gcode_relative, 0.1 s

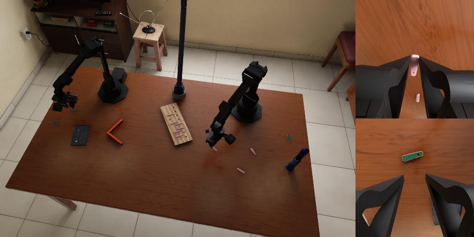R 289 -670 77, 0 0 -100, -5 100 0, 34. L 411 268 80, 26 -6 -96, -85 46 -26, 12. Camera 1114 200 1395, -54 -10 -83, -18 98 -1

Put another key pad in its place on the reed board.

T2 G91 G1 X-0.7 Y-5.0 Z0.4 A-2.2 B0.8 C7.3 S1.8
